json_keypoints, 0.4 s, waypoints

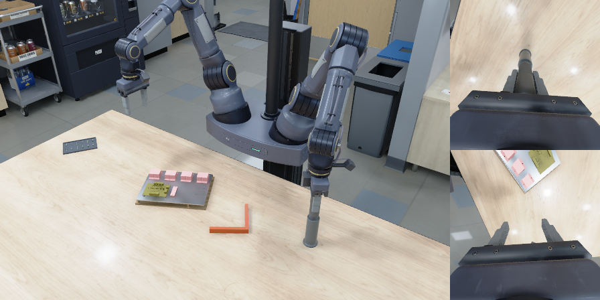R 420 -320 294, 0 0 -100, 100 -6 0, 70. L 387 413 165, 0 -1 -100, 83 55 -1, 31. Base. Camera 1331 799 1007, -66 -51 -54, -60 80 -2
{"right": {"points": [420.7, -319.4, 413.9, 375.1, -317.1, 294.1, 465.2, -322.4, 293.7]}, "left": {"points": [387.6, 414.2, 285.1, 408.6, 427.3, 164.9, 365.9, 399.1, 165.2]}, "base": [0.0, 0.0, 0.000]}

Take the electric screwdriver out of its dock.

{"right": {"points": [420.6, -319.7, 413.8, 375.0, -317.2, 294.0, 465.1, -322.5, 293.7]}, "left": {"points": [388.9, 414.9, 313.8, 396.6, 419.5, 193.8, 379.9, 408.5, 193.9]}, "base": [0.1, -0.1, 0.000]}
